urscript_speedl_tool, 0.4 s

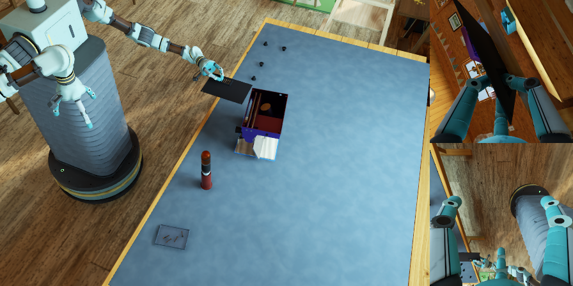R -476 960 890, 0 100 0, -59 0 80, 142, tips 0 -82 147, 71 41 147, -71 41 147. L 38 1264 1400, 59 0 -81, 0 100 0, 0, tips 0 8 145, 5 -3 145, -4 -3 146. Base. Camera 2034, 1 79 61, 100 -1 0

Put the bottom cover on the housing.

speedl(in_tool([0.000, 0.000, 0.000, 0.00, 0.00, 0.00]), a=5) # right
rq_move(0) # right
set_thumb([0.000, 0.000, 0.000]) # right
set_index([0.000, 0.000, 0.000]) # right
set_middle([0.000, 0.000, 0.000]) # right
speedl(in_tool([0.000, -0.039, 0.000, 0.00, 0.00, 0.00]), a=5) # left
rq_move(200) # left
set_thumb([0.000, 0.000, 0.000]) # left
set_index([0.000, 0.000, 0.000]) # left
set_middle([0.000, 0.000, 0.000]) # left
set_base([0.000, 0.000, 0.000])
